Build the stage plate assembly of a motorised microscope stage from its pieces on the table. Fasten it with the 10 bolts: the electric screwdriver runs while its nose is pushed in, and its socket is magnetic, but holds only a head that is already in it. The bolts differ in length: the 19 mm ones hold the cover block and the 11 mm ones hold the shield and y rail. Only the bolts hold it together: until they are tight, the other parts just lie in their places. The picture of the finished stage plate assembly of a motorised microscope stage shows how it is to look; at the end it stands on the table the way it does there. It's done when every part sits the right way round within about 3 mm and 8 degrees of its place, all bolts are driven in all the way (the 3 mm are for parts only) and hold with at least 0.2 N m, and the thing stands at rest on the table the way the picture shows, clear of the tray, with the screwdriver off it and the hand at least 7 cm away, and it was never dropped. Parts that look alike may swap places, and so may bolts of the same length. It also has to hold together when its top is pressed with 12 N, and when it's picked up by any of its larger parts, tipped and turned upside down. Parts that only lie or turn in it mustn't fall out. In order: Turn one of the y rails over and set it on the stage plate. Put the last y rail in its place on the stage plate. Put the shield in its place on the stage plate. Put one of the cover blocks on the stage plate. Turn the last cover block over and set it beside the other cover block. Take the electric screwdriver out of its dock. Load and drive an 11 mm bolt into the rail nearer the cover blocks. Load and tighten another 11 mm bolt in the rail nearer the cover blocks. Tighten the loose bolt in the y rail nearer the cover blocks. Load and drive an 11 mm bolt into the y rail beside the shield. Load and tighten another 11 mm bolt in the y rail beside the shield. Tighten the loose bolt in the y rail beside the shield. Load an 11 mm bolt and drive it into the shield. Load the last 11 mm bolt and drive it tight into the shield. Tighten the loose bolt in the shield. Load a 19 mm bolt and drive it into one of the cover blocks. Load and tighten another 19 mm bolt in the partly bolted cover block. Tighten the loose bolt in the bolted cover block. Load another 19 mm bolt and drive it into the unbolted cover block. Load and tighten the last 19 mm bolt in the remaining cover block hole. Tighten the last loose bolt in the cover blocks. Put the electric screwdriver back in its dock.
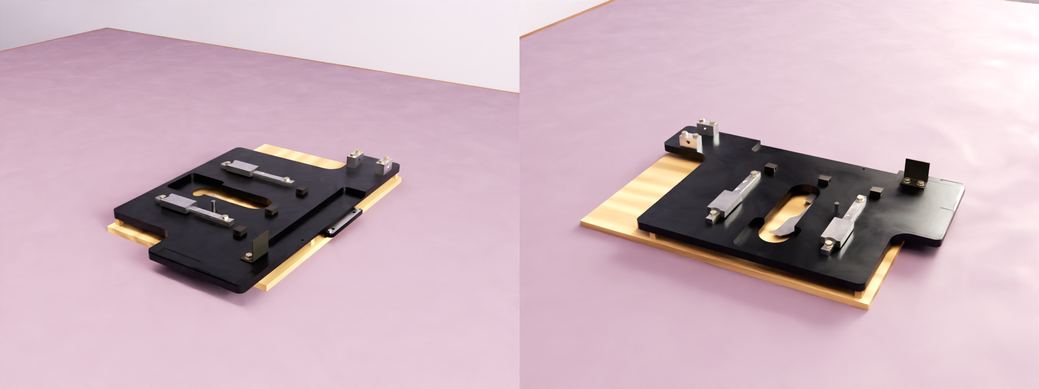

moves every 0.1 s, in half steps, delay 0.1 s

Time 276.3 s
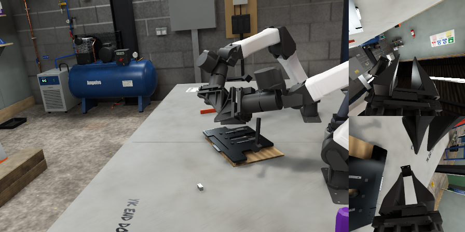C519 R529596523472569433447431451022 L524594500418522553443460428035

R480568642585452566500 L401582407538400440500
R482562648590446563500 L404586402538398447500
R482554654593440558500 L409590394538394453500
R482544656592440550500 L418590389534396460500
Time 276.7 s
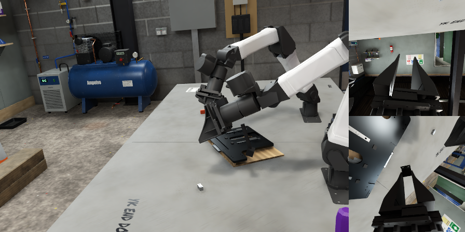C519 R526607538462579451474440424022 L509605489412541524468485406035

R484534655590440542500 L431586389530400468500
R487536644583444532500 L444580396526406475500
R490560618571452522500 L455572407521418481500
R494580590558462512500 L464562421517428487500
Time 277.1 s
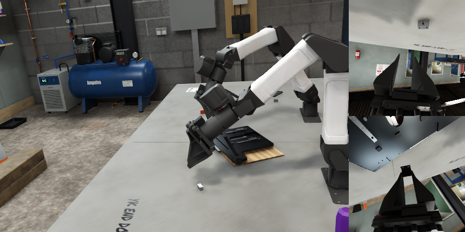C519 R522615556456585471505470405022 L498618475417555493509501400035

R498582561 L470552434514440490500
R494570537 L474540449508452493500
R488554522 L480528462507462496500
R486544515 L486518473
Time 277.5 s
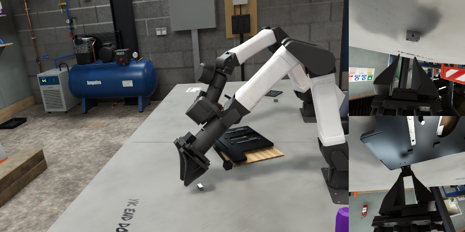C519 R524624565457589484520492402022 L493626466425561475536506407035

L490510480
hold
L494504487499490498500
hold
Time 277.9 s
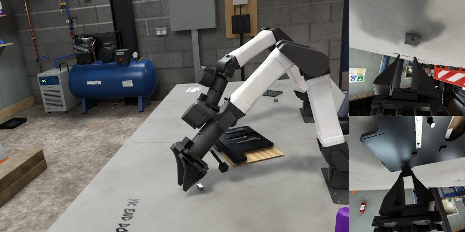C519 R522626566454588484522494403022 L492628464427562470544508410035

R497528511506500498500
hold
hold
hold
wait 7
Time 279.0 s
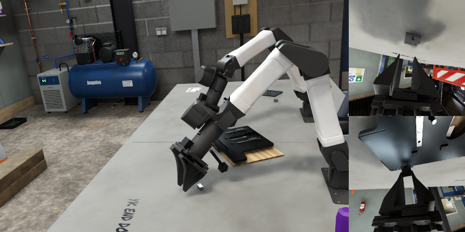C519 R522626566454587484522494403022 L492628464428562469545508411035

hold
hold
hold
hold
hold
hold
R499528511
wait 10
R500526508503500497500
R499522504499498498500
R501524502
R501532502499496496500
R501538504
hold
hold
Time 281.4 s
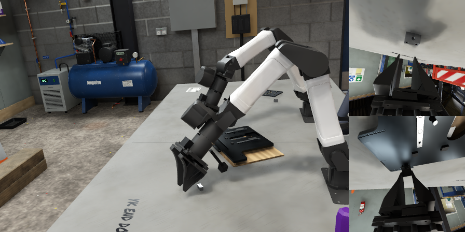C519 R522627566454587484523494403022 L492628464428562469545508411035

hold
hold
R501530504499498496500
hold
R503530503
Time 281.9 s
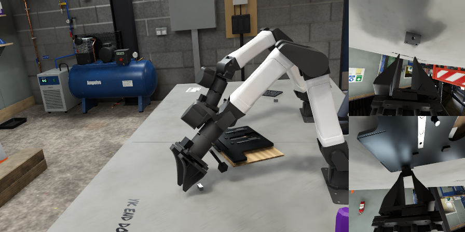C519 R522627566454587483523493403022 L492628464428562469545508411035

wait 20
R501524502
R500514500500498500500
R498504501501496502500
R498502499
hold
hold
R498504501501498502500
hold
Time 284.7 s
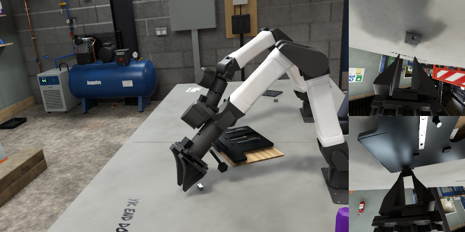C519 R522628566453587483523494403022 L491628464428562469545508411035

hold
hold
hold
hold
hold
hold
hold
hold
hold
hold
hold
hold
hold
hold
hold
hold
hold
hold
hold
hold
hold
hold
hold
hold
hold
hold
hold
R498502499
R497502497499500502500
R495500497499502502500
R495500497
hold
hold
hold
hold
hold
hold
hold
hold
hold
hold
hold
hold
hold
hold
hold
hold
hold
hold
hold
hold
hold
hold
hold
hold
hold
hold
hold
hold
hold
R498506499498502501500
R500518500501500498500
R502526501503500495500
R502530501
R502530501
hold
R502530501
hold
hold
hold
hold
hold
hold
hold
hold
hold
hold
hold
hold
hold
hold
hold
hold
hold
hold
hold
hold
hold
hold
hold
hold
hold
hold
R501526502
hold
hold
R501528502
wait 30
R500520500501500498514
R498504501500500500510
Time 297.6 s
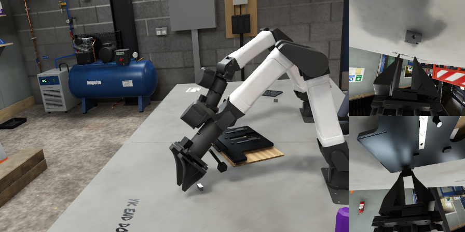C519 R522628566453587483523494403023 L491628464428562469545508411035

R498496501501500502500
R496494501
hold
hold
hold
hold
hold
hold
hold
hold
hold
hold
hold
hold
hold
hold
hold
hold
hold
hold
hold
hold
hold
hold
hold
hold
hold
R498496501
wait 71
R498494501 L500508494499496496484
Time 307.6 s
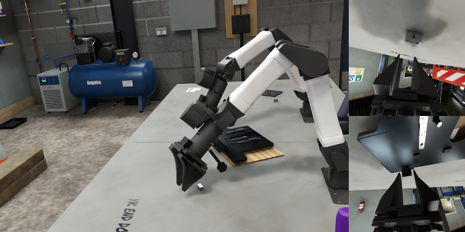C519 R522628566453587483523494403032 L491628464428562469545508411035

R504468501499500504500 L501508502495504491500
R511436503498500507503 L503512511490518482500
R511408522498506507500 L507510517483532470500
R506386548500514508500 L510508518475548458500
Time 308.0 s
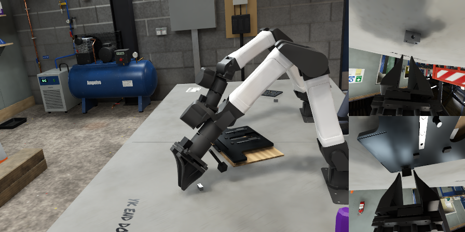C519 R522627566453587483523494403035 L491628464429563469544506410019

R499394586501524510500 L516502520469560447500
R491422624502536512500 L527500521464572436500
R493452657503546510500 L540498521462580430500
R504480672504552507500 L551498522462586424500
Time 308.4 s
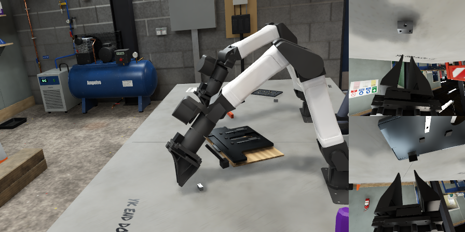C519 R521615575449585486516494401035 L490625466434571475523488403019

R516496673504552505500 L560502519466590422500
R521496665504550507500 L565506514468594420500
R523488658503550511500 L568514511472596421500
R526480657505550515500 L567522509476598421500
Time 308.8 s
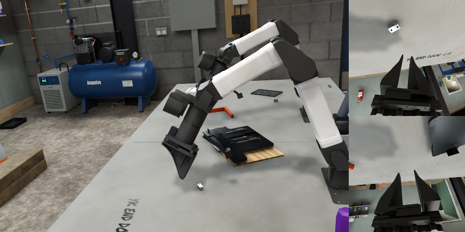C519 R524617599449586501492496400035 L494622468448584484484472405019

R534478655505550517500 L567526513481598424500
R542480652505552517500 L565528516487598429500
R549486650507552517500 L560526519492594433500
R558492650507552515500 L554522519499590440500
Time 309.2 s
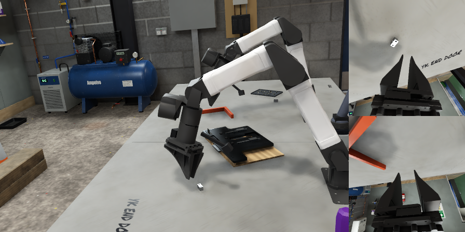C519 R530617621448584514470497405035 L500624469470595491442475423019

R566494649508552514500 L544518520503580447500
R575494646508552514500 L537520518505572453500
R584492642510554514500 L530532516506556463500
R592490633510554514500 L525546515
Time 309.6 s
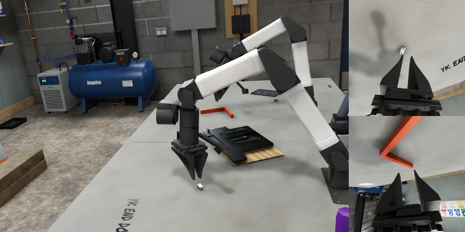C519 R541619642451583528448498414035 L505626470489599497416489446019

R599490627510556514500 L521550513
R607494620512556513500 L514546511
R616500615512556513500 L513542509
R622506607512556511500 L509536508502508493500
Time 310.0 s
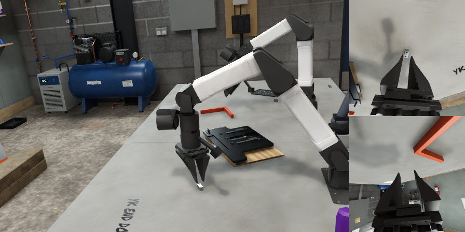C519 R556619659457580542429499430035 L507630471496600499410496456019

R628510597512558511500
R630512584514558511500
R635514572516558510500
R640514564516558510500
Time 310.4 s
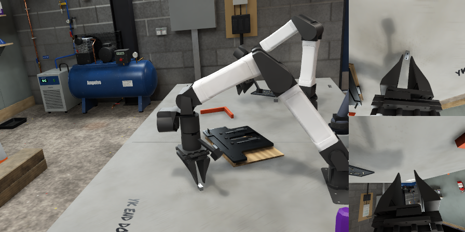C519 R575623672469578554413499451035 L507631471496600499410496457019

R646516556516560510500
R649516549517560509500
R644516536517558507500
R636514522516554506500
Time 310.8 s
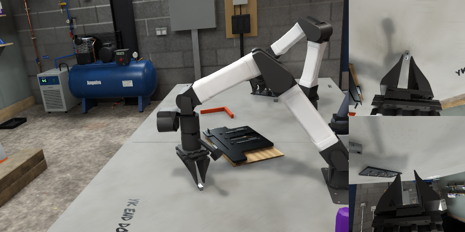C519 R596627679483575564403499476035 L507631471496600499410496457019

R621510514514550506500
R605508508514544504500
R588506507514538504500
R570506504511530503500
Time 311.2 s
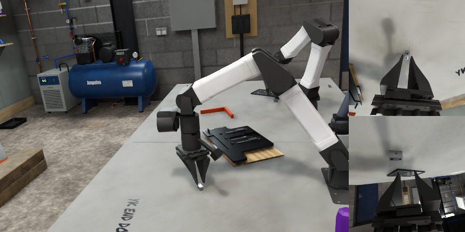C519 R614630680498573569400498499035 L507631471496600499410496457019

R553504503511524503500
R539502505509518503500
hold
R516496506507510502500
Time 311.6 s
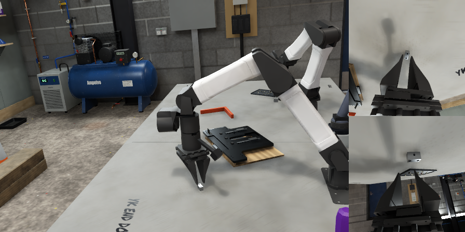C519 R621631680504571570400498509035 L507631471496600499410496457019

hold
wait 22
L506526507
L506532505
L505536503501502496500
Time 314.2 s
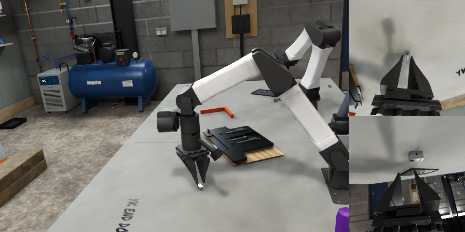C519 R622631680505571570401497510035 L507631471496600499410496457019

L505536503
L503536503
L503534503
L506534505501500496500
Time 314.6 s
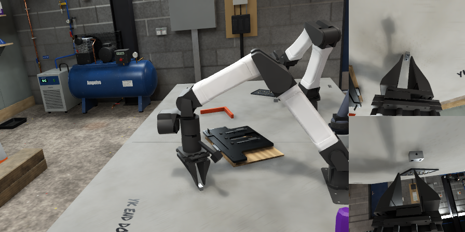C519 R622631680505571570401497510035 L507633471496600499410496457019

L507534504501498496500
hold
L507530504
hold
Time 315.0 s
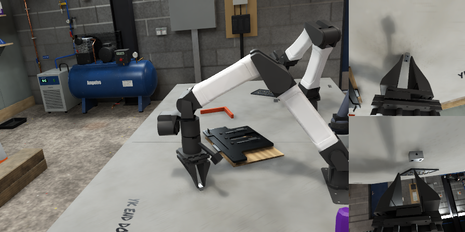C519 R622631680505571570401497510035 L507634471496600499410496457019

hold
hold
R506496505
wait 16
L507524504500498494489
hold
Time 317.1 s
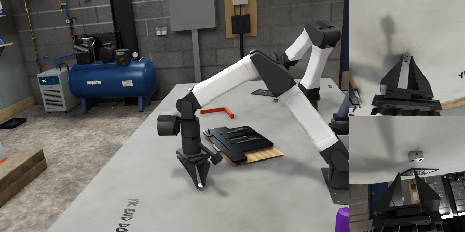C519 R622631680505571570401497510035 L507634471496600499410496457019

hold
hold
hold
L507524504500498494497
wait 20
L506516505501498496500
L499484504502498499500
L494446508504498505500
L501422525
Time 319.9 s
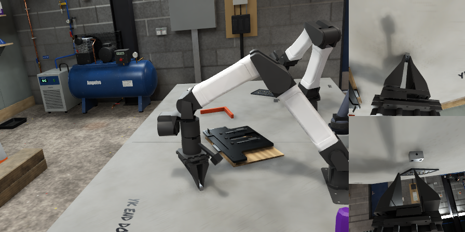C519 R622631680505571570401497510035 L507634471496600499410496457010

L514406548504500507500
L542414577506502505500
L577432604504504501500
L598446619505504496500
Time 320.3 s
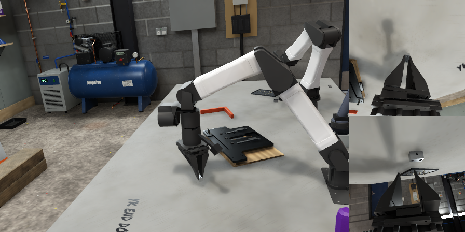C519 R622631680505571570401497510035 L508626476495600500409495458010

L615462618504502493500
L624474607502500491500
L623478595502498493500
L622474586503496495500
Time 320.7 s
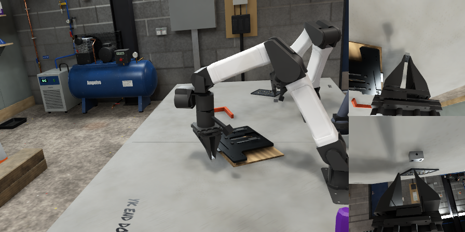C519 R622631680505571570401497510035 L521622494496600501407496464010

L620470581503496497500
L610472575506496500500
L600480568506496500500
L581500553506494500500
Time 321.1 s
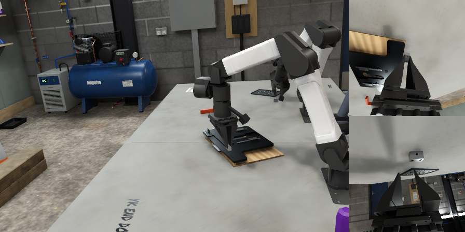C519 R622631680505571570401497510035 L537619506496600502406497467010

L560524538
L540548523501492498500
L527562513499492496500
L512556511499494498500
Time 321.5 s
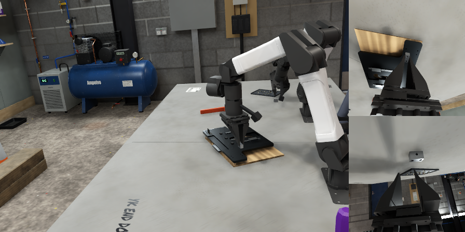C519 R622631680505571570401497510035 L546622511498600502406499467010

L503548510
hold
L502530508
L504522505
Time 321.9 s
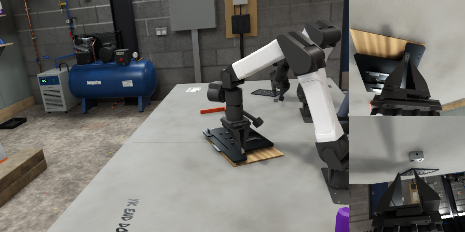C519 R622631680505571570401497510035 L546626512498600502406499466010

hold
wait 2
L509518502497498497500
hold
hold
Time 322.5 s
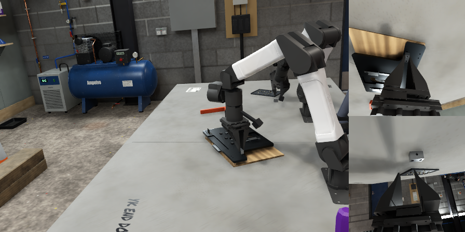C519 R622631680505571570401497510035 L546627512497600503406498465010

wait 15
L506516498
L503516497498500499500
L498518494498502499500
L498520492
hold
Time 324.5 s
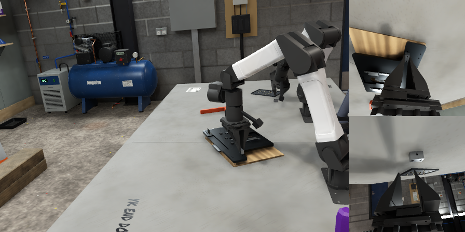C519 R622631680505571570401497510035 L546627512497600502406498465010

L499520490
L497520489496504501500
hold
hold
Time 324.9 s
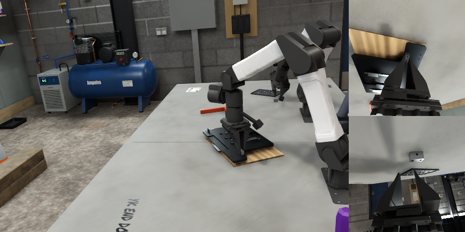C519 R622631680505571570401497510035 L546628512497600502406498465010

L495514491496502501500
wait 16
L494510495498502501500
L490508503501504502500
L488508508
L486506508502504501500
hold
L488506508
L488506508
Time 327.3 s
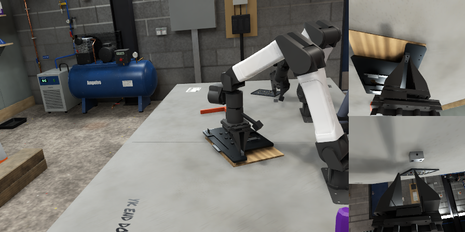C519 R622631680505571570401497510035 L546628512497600502406498467010

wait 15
L493510504500502500500
L499514498497500497500
L501518498496500495500
L501522498
L501520498496500495500
hold
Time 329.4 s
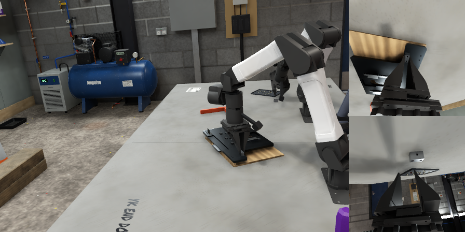C519 R622631680505571570401497510035 L546629512498600502406498467010

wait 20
L499516498497500497509
L499506498499500498500
L498498501500500500500
L496494501502500501500
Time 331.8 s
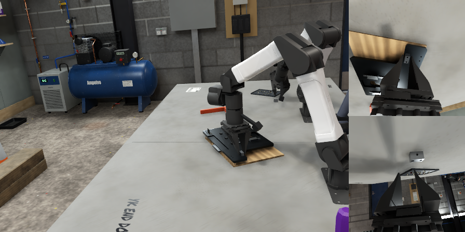C519 R622631680505571570401497510035 L546629512498600501406499467019

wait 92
R499492504501498498484 L497484503
R490490501491488492500 L497458503504500505500
R480482498478474484500 L498428509507504504500
R475470493465460473500 L501396518516510504500
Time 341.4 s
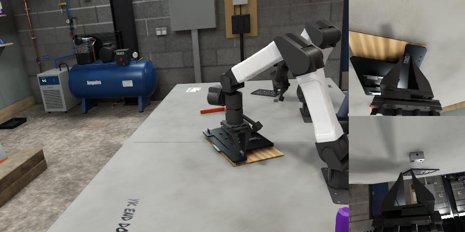C519 R622631680505571570401497510019 L546629511498600501406499467019

R469456486452446464500 L507366536530520503516
R470446471441436457500 L521350554551536501500
R477444453431428452500 L539348568565552499500
R487448437424424450500 L554352576573564499500
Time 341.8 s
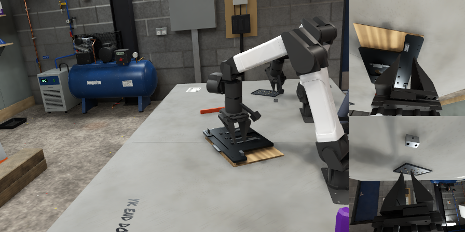C519 R617624682503578562401509493019 L545617515496599510404499471035

R494462425420422449500 L564356581575570500500
R501486420418420450500 L571354583576574504500
R503510420415418453500 L577350581578576510500
R504530424416418456500 L584344571577576514500
